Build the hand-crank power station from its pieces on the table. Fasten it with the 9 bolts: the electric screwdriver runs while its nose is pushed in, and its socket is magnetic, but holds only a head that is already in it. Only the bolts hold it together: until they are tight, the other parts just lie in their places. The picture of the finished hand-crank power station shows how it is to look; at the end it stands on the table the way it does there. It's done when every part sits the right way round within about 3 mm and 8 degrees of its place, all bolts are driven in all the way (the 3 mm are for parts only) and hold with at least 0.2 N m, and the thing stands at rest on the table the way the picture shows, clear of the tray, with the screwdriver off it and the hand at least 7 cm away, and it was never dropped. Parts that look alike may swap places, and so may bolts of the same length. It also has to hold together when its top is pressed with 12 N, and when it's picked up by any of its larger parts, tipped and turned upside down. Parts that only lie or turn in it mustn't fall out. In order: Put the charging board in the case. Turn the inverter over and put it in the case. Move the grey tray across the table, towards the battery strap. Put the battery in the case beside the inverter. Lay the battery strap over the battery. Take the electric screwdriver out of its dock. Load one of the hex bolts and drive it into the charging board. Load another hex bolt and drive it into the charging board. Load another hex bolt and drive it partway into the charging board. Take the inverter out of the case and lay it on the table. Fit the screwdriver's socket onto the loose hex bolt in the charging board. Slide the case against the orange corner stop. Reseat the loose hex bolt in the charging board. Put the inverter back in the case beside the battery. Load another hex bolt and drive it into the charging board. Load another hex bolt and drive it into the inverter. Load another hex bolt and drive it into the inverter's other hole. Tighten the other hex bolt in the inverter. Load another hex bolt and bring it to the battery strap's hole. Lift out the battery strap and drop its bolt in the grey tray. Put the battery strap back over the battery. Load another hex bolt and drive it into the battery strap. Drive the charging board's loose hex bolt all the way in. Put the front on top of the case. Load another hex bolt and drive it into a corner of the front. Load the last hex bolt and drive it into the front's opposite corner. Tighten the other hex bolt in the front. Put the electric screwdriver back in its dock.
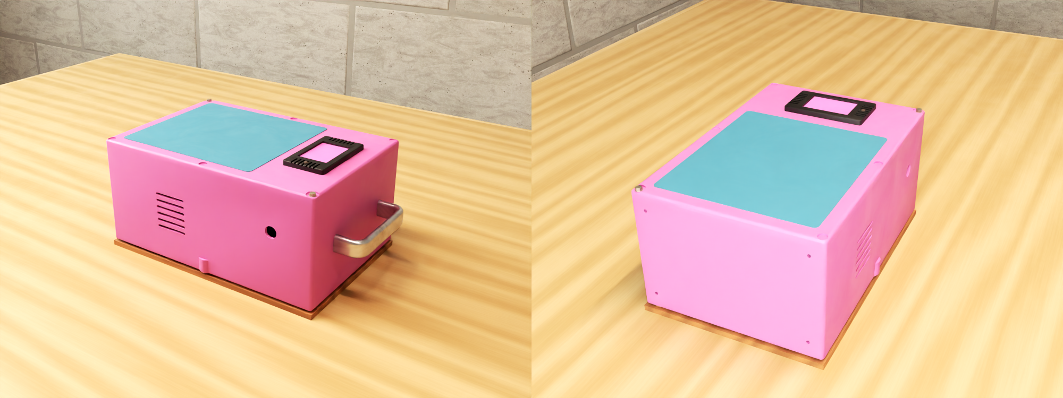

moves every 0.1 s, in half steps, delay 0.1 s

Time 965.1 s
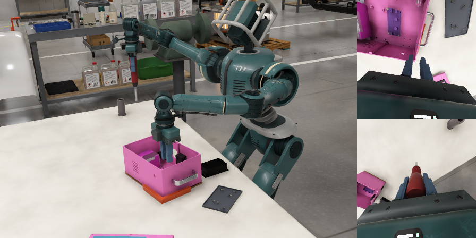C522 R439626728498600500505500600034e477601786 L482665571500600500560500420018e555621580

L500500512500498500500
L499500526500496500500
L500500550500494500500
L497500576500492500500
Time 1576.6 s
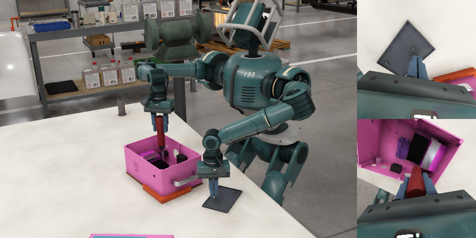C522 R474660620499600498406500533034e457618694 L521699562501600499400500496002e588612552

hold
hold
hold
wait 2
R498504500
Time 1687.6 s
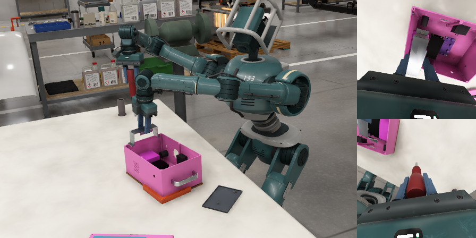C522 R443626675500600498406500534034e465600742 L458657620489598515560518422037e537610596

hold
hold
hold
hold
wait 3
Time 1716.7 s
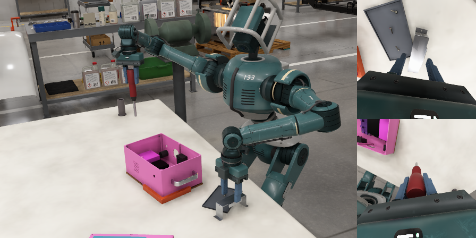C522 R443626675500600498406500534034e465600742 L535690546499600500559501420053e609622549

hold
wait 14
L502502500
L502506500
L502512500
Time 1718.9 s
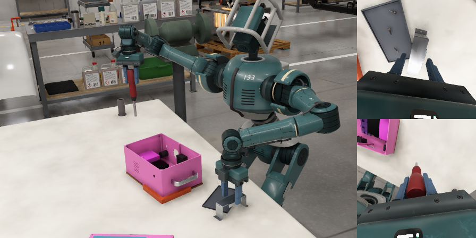C522 R443626675500600498406500534034e465600742 L535692546500600501560500420053e609623549

hold
L500500500500502500460
L500500500500502500460
L500500500500500500460
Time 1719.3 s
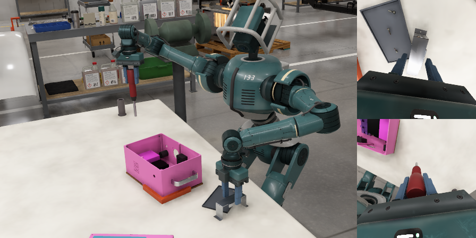C522 R443626675500600498406500534034e465600742 L535693546500600501559500420044e609623549

L498500500500500500460
hold
L500500500
L500498500
L500494500
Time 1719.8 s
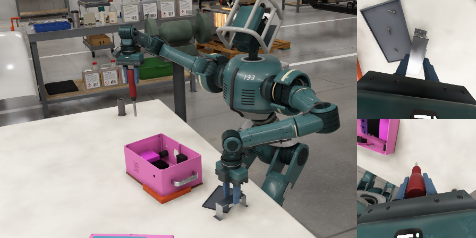C522 R443626675500600498406500534034e465600742 L535693546500600501559500419037e609623549

L502484500
L502472500
L502464498
L500462498
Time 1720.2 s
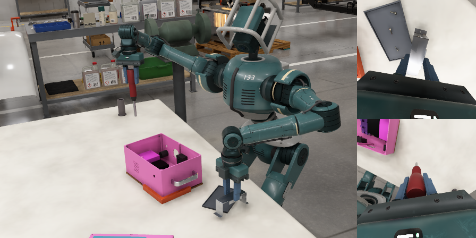C522 R443626675500600498406500534034e465600742 L535689546500600501559500419037e609622549

L500464500
L500472500
L502482500
L500492500
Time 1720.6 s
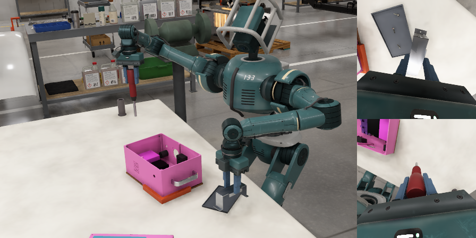C522 R443626675500600498406500534034e465600742 L536682546500600501559500419037e610620550

hold
hold
hold
hold
hold
hold
hold
L500498500
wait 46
L500496502
L496486506
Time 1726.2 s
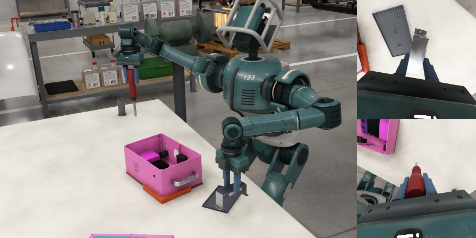C522 R443626675500600498406500534034e465600742 L535682546500600501559500419037e610620550

L486468511
L473448523
L461436537e462466505
L450432550
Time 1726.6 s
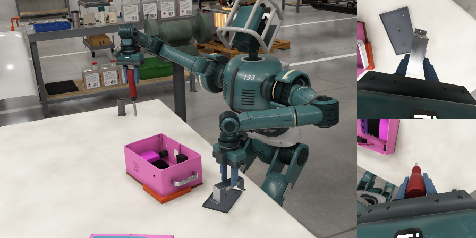C522 R443626675500600498406500534034e465600742 L533675548500600501559501420037e608617550

L442438560
L436448564
L432456566
L429464569e423472525
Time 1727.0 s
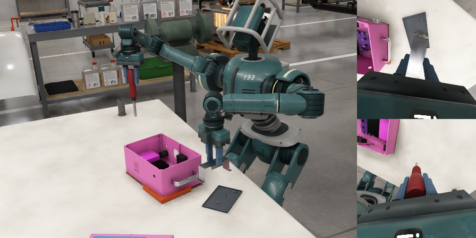C522 R443626675500600498406500534034e465600742 L520662560500600500559500420037e595610552

L425468573
L425474575
L425478575
L423482571
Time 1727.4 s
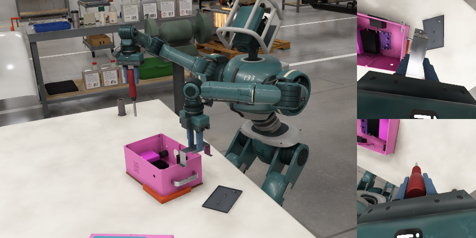C522 R443626675500600498406500534034e465600742 L505655575500600501559500420037e578605558

L421484569e420486553
L421488571
L419492573
L421500577
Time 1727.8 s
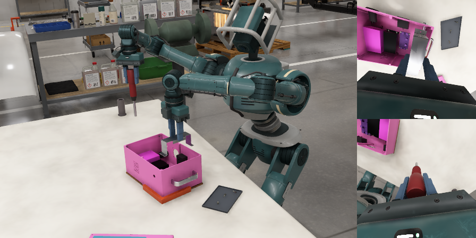C522 R443626675500600498406500534034e465600742 L488652590500600501559500420037e560603569

L421506579
L425510577
L429514571
L434518564
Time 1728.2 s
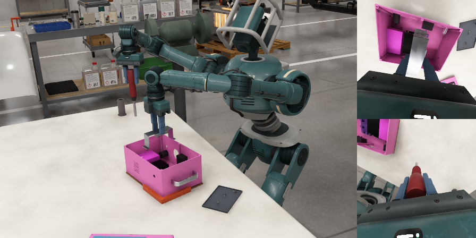C522 R443626675500600498406500534034e465600742 L471653607501600501559500420037e543605587

L444518552
L461516535
L477510517
L492504506500500502500
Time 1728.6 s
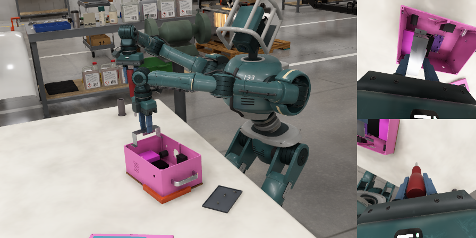C522 R443626675500600498406500534034e465600742 L460657618500600501559500419037e533610605

hold
hold
hold
hold
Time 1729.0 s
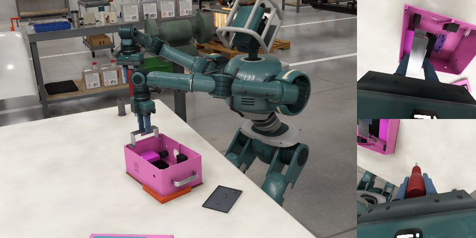C522 R443626675500600498406501534034e465600742 L459657619500600501559501419037e533611607

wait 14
L500502500
L500506500
L500514500
L500522500500502502500
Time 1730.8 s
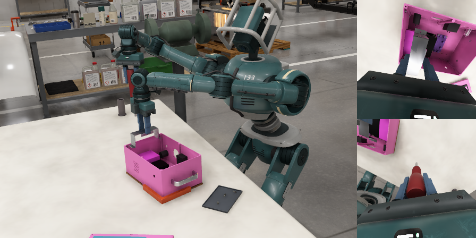C522 R443626675500600498406500534034e465600742 L459658619500600501559501419037e532611606

L500528500
L500532500
L500536500
L500536500
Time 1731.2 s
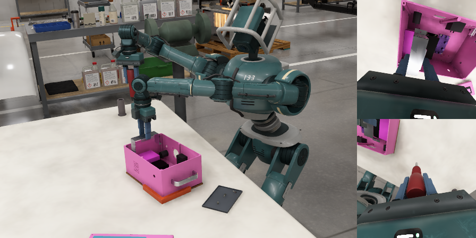C522 R443626675500600498406500534034e465600742 L458665619499600501559501419037e533614604

L500532498
L500530500
L500524500
L500518500
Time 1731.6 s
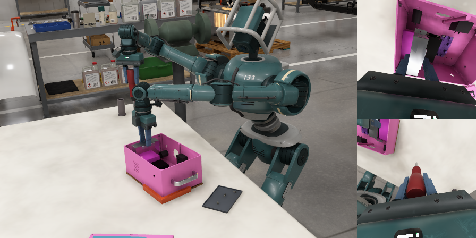C522 R443626675500600498406500534034e465600742 L458672619499600501559501419037e532617603

hold
L502502498
hold
hold
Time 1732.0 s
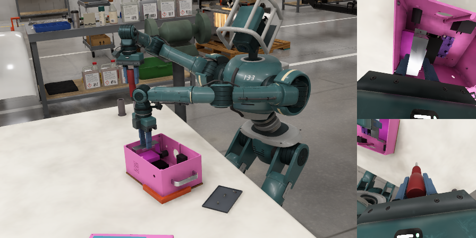C522 R443626675500600498406500534034e465600742 L459674619499600501559501419037e532618602

hold
hold
L500500502
hold
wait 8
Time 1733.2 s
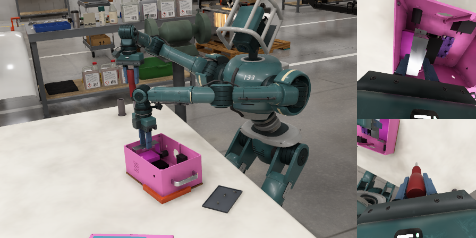C522 R443626675500600498406500534034e465600742 L458674619499600501559501419037e532618602

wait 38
L500500500
L500504500
L500506500
L500506502
L500506502
L500508500
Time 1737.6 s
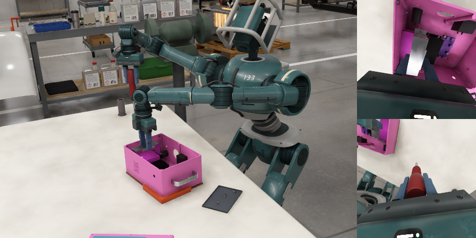C522 R443626675500600498406500534034e465600742 L458675619499600501559501419037e532619602

L500510500
L500510500
L500510500
L500510500
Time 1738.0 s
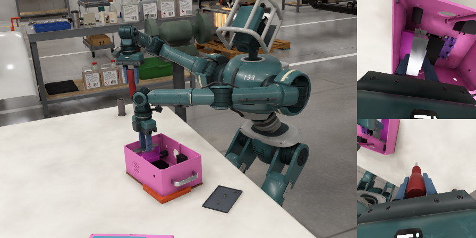C522 R443626675500600498406500534034e465600742 L458677619499600501559501419037e532620602

L500512500
L500512500
L500512500
L500510498
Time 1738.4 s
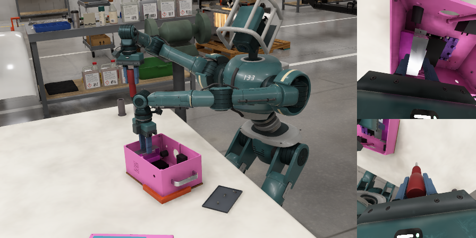C522 R443626675500600498406500534034e465600742 L458680619499600501559501419037e532621602

L500510498
L498510498
L498510500
L498508500
